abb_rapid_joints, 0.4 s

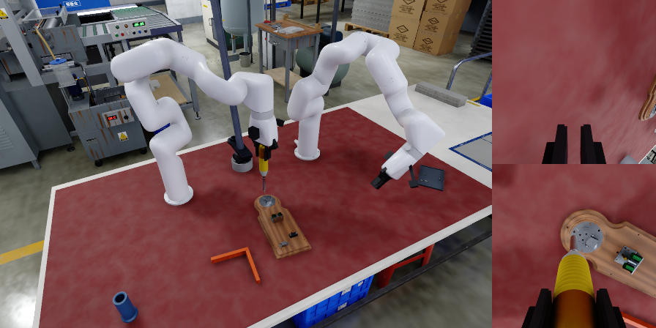R joints 32 -21 22 133 8 67 119, 262 -14 247, 0 0 -100, 93 36 0, 34. L joints -12 19 -14 122 38 73 -45, 458 389 85, -13 -65 -75, 12 -76 64, 10. Camera 1057 -404 858, -74 30 -60, 41 91 -6
T_ROB_R: MoveAbsJ [32.5,-20.7,22.5,132.8,8.0,66.6,119.4], vmax, fine, tool0;
T_ROB_R: g_MoveTo 33.6;
T_ROB_L: MoveAbsJ [-11.8,19.3,-14.3,121.7,38.2,73.2,-45.1], vmax, fine, tool0;
T_ROB_L: g_MoveTo 10.0;

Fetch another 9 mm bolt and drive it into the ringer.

T_ROB_R: MoveAbsJ [32.4,-19.8,22.9,134.1,7.9,64.4,119.6], vmax, fine, tool0;
T_ROB_R: g_MoveTo 20.7;
T_ROB_L: MoveAbsJ [-9.6,18.4,-21.3,121.6,34.5,67.2,-9.8], vmax, fine, tool0;
